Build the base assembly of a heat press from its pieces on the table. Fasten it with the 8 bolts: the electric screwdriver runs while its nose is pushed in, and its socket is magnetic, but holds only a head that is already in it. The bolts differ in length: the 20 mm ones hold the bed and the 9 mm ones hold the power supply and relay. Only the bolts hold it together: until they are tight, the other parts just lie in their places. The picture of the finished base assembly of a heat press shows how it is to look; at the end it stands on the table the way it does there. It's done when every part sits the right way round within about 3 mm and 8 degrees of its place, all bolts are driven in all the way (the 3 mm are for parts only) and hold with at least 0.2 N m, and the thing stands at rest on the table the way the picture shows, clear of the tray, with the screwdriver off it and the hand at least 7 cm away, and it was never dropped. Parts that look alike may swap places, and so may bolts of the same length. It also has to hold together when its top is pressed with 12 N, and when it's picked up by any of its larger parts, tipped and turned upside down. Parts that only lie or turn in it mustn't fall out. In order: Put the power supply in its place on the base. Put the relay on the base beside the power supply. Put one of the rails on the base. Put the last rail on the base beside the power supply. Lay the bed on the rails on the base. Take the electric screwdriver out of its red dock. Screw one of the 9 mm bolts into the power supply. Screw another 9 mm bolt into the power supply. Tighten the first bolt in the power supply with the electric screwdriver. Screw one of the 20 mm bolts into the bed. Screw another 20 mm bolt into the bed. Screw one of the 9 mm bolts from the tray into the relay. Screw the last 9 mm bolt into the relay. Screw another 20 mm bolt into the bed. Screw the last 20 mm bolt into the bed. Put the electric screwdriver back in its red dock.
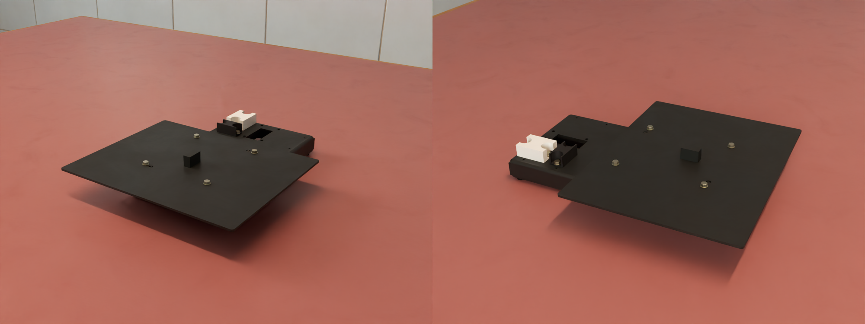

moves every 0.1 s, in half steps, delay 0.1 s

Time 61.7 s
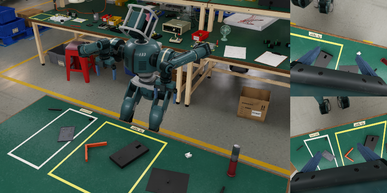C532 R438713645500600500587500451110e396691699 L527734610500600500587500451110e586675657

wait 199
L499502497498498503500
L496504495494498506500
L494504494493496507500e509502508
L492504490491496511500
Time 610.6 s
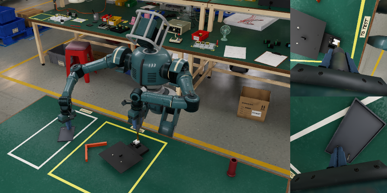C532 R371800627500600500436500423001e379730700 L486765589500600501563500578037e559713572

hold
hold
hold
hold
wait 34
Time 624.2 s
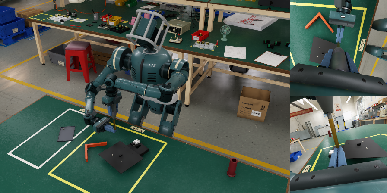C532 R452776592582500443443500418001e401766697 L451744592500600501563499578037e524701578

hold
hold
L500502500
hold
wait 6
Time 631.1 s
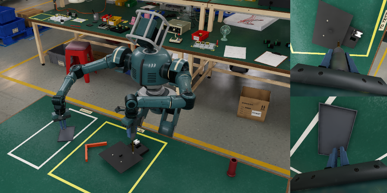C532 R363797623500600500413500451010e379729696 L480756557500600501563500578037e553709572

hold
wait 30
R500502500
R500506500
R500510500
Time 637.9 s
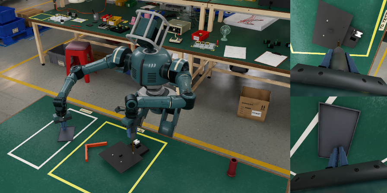C532 R365799622500600500413500451006e380730695 L480756557500600501563500578037e553709572

R508504495
R504506498
R502506501500500500514
R502504501500500500505
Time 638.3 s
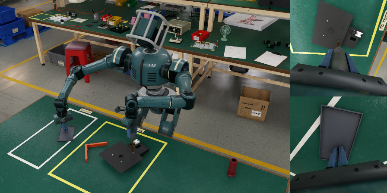C532 R366800622500600500413500451010e380731695 L480756557500600501563500578037e553709572

hold
R499500502
R497498505
R492498512
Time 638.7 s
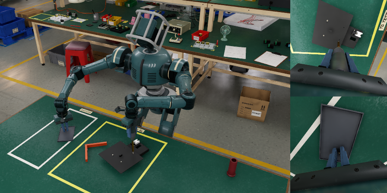C532 R366800622500600500413500451011e380731695 L480756557500600501563500578037e553709572

R492498516
R491500518
R492500516
R494500513
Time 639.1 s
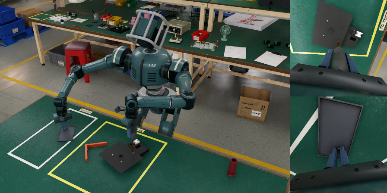C532 R364800626500600500413500451011e379730698 L480756557500600501563500578037e553709572

R496500507
R498500503
hold
hold
hold
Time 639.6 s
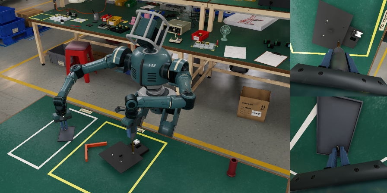C532 R364800627500600500413500451011e379730699 L480756557500600501563500578037e553709572

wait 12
R500500500500498500503
R498502499500494500500
R498502499500492500495
R500500500500494500500
R500500500
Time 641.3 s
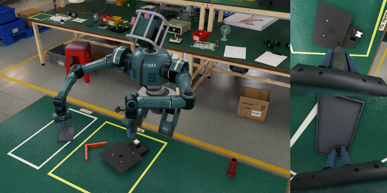C532 R363800627500600500415500448009e379730698 L480756557500600501563500578037e553709572

R500500500
R500500500500500500492
hold
hold
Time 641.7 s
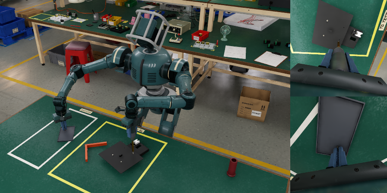C532 R363800626500600500415500447002e379730698 L480756557500600501563500578037e553709572

hold
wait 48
L499500502
hold
L499502502
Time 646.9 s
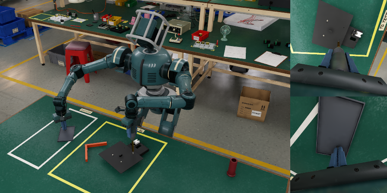C532 R363800627500600500415500447001e379730698 L480756557500600501563500578037e553709572

L500504500
L500504500
L500502500
L500502500
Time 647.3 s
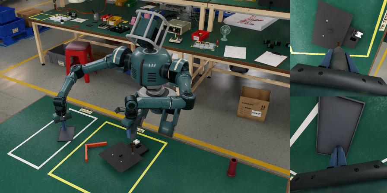C532 R363800627500600500415500447001e379730698 L479757557500600501563500578037e553709572

L500504500
hold
L500504500
L500506500
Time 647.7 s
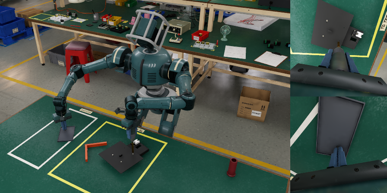C532 R363800627500600500415500447001e379730698 L479758557500600501563500578037e553710572

L500508500
L500504500
L500504500
hold
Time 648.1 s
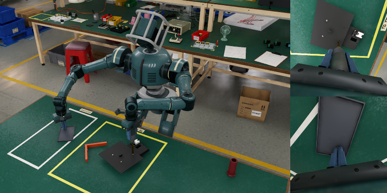C532 R363800627500600500415500447001e379730698 L479760557500600501563499578037e553711572

L500504500
L500504500
L500498500
hold
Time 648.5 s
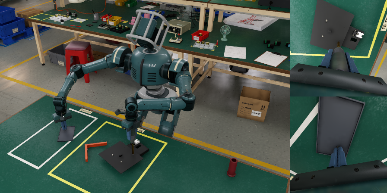C532 R363800627500600500415500447001e379730698 L479760557500600501563499578037e553711572

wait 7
L500500500
L500504500
L500508500
hold
L500508500
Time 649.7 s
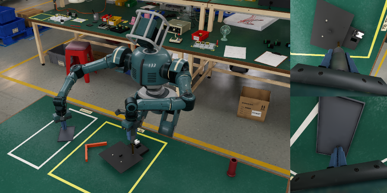C532 R363800627500600500415500447001e379730698 L479760557500600501563499578037e553711572

L500508500
L500510500
hold
hold
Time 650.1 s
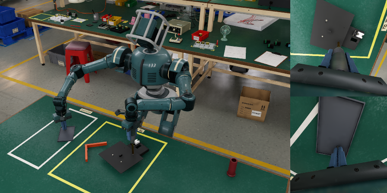C532 R363800627500600500415500447001e379730698 L479761557500600501563500578037e553711572

hold
L500510500
hold
hold
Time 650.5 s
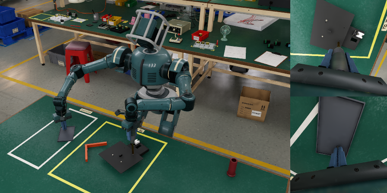C532 R363800627500600500415500447001e379730698 L479761557500600501563500578037e553711572

hold
hold
L500510500
hold
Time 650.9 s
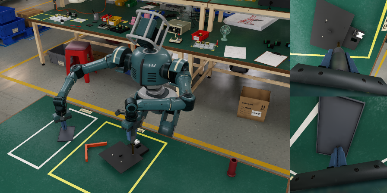C532 R363800627500600500415500447001e379730698 L479761557500600501563500578037e553711572

hold
hold
hold
L500510500
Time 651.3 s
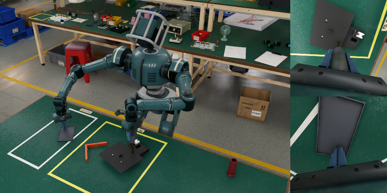C532 R363800627500600500415500447001e379730698 L479761557500600501563499578037e553711572

hold
hold
hold
L500510500
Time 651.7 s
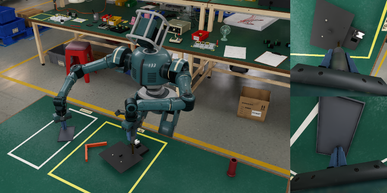C532 R363800627500600500415500447001e379730698 L479761557500600501563500578037e553712572

hold
hold
hold
L500510500
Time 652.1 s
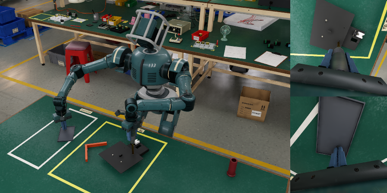C532 R363800627500600500415500447001e379730698 L479761557500600501563500578037e553712572

hold
hold
hold
L500510500
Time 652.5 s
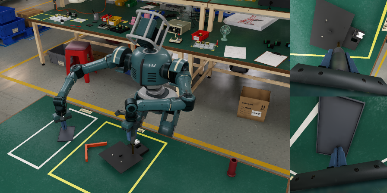C532 R363800627500600500415500447001e379730698 L479762557500600501563500578037e553712572

hold
hold
L500510500
hold
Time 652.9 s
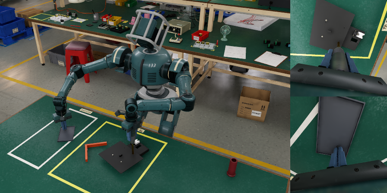C532 R363800627500600500415500447001e379730698 L479762557500600501563500578037e553712572

hold
hold
L500510500
hold
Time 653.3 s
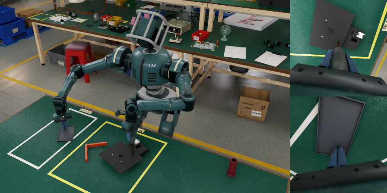C532 R363800627500600500415500447001e379730698 L479762557500600501563500578037e553712572

hold
hold
L500510500
hold
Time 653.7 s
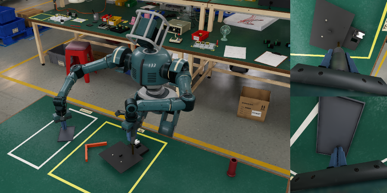C532 R363800627500600500415500447001e379730698 L479762557500600501563500578037e553712572

hold
hold
L500510500
hold
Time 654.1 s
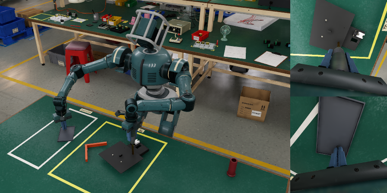C532 R363800627500600500415500447001e379730698 L479762557500600501563500578037e553712572

hold
hold
L500510500
hold
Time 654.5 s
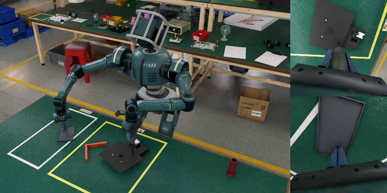C532 R363800627500600500415500447001e379730698 L479762557500600501563500578037e553712572

hold
hold
L500510500
hold
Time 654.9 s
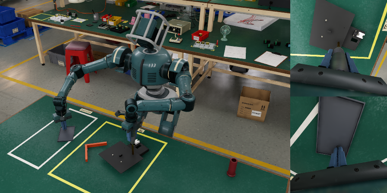C532 R363800627500600500415500447001e379730698 L479762557500600501563499578037e553712572

L500510500
hold
hold
L500510500
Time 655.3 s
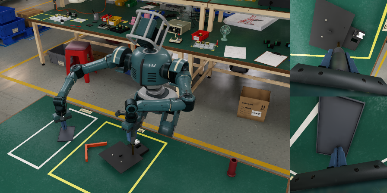C532 R363800627500600500415500447001e379730698 L479762557500600501562500578037e553712572

hold
hold
hold
hold
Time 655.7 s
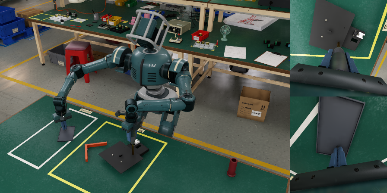C532 R363800627500600500415500447001e379730698 L479763557500600501563500578037e553712572

Le498544503
hold
hold
hold
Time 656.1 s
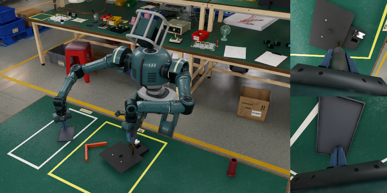C532 R363800627500600500415500447001e379730698 L479763557500600501563500578037e552717572

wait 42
R500500500
R501492498 L500502500
R504484498498500499500 L499492502
R517472492495498492500 L493478510
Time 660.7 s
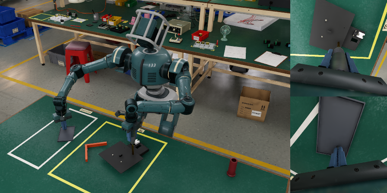C532 R364799626500600500415500447001e379729699 L479762557500600501563500578037e552717572

R534466484490496486500 L483462522
R557460475484492477500 L469440540
R576462468476490470500 L463438550
R591466464471488464500 L456444560e459454504
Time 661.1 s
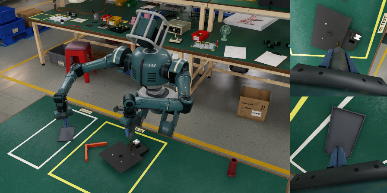C532 R373792623513599491418506444001e379728701 L475754563500600501563500578037e547713572

R598470459469488460500e502512516 L451448564
R602472457467486459500 L451454564e451456509
R607476458464486460500 L451464564e454452513
R606470455461488460500 L452462562
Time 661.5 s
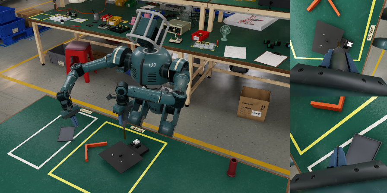C532 R393785614541587473426514434001e379731704 L465744576500600501563499578037e537703574

R608478459461490460500 L454472563
R605478456461490460500 L459480552
R603482460460490462500 L468492541
R601484459462492463500 L480502527
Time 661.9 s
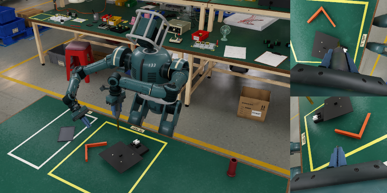C532 R416780606565562456436514424001e383740704 L456739588500600501563499578037e528699577

R598484459461494465500 L487506516
R597486458461496465500 L496506507
R595488462461496465500 L500502500
R587492466463496469500
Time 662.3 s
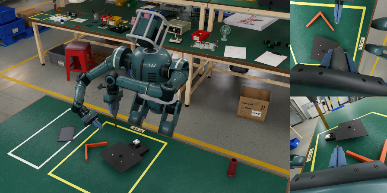C532 R437777597580529447442508419001e391755700 L453740591500600501563500578037e526700578

R574494472467498474500
R555496478477500480500
R535498487484500487500
R516500494
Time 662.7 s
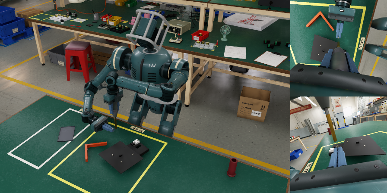C532 R451776592583503444444501417001e402766697 L453740590500600501563500578037e526700578

hold
R500500500500500500500
hold
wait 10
R500500500500500500509
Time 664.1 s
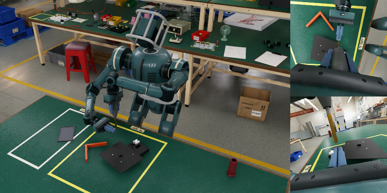C532 R452776591583500444444500417001e403767696 L453740590500600501563500578037e526700578

hold
hold
R502500501500500500509
R502500501500500500509
R500500500500500500509
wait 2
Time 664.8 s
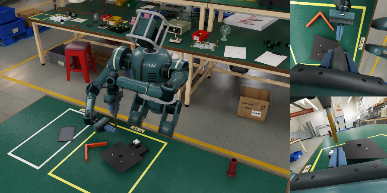C532 R452776591583500444444500417002e403767696 L453740590500600501563500578037e526700578

R500500500500500500509
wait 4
L499500502
L495504508
L491510513
L493510510
L497508505
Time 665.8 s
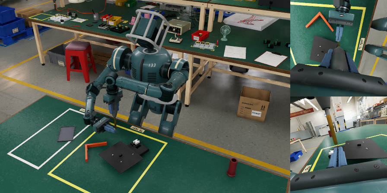C532 R452776591583500444444500417002e403767696 L452742592500600501563499578037e525701578

L500506500
L500510500
R500496500498500499509 L500512500
L500510500
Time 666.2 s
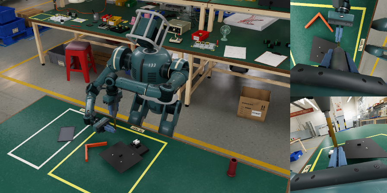C532 R452777591583501444444500417002e403767696 L452743592500600501563500577037e525702578

L500508500
L500504500
L500496500
L500490500
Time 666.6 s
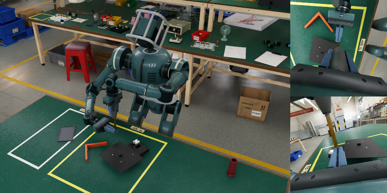C532 R452777591583500444444500417003e403767697 L452744592500600500563500578037e525701578

L498492499
L497494498
L495496497
R502500501 L498498496
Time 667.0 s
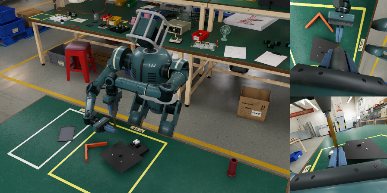C532 R452776591583500444444500417002e403767696 L452742592500600501563499578037e524701578

hold
hold
hold
hold
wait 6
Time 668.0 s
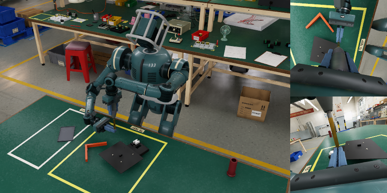C532 R452776591583500444444500417002e403767696 L451742591500600501563500578037e524701578

R500500500500500500490
hold
hold
R500500500 L500502500
L500506500
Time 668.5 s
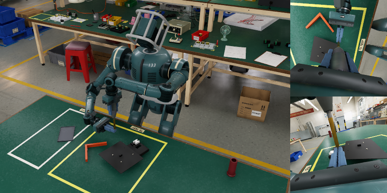C532 R452776591583500444444500417001e403767696 L451743591500600501563500578037e524701578

L500510500
L501514498
L501516498
L500514500
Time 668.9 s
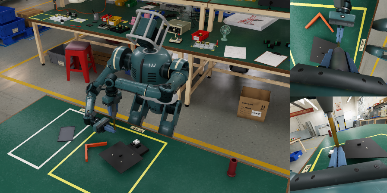C532 R452777591583501444444500417001e403767697 L451744591499600501563499578037e524702578

L502512501
L503508499
L503502499
L502496501
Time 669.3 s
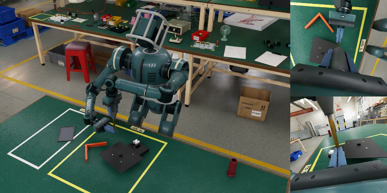C532 R452777591583501444444500417001e403767696 L451744591499600501563499578037e524702578

L502496501
L500496500
hold
hold
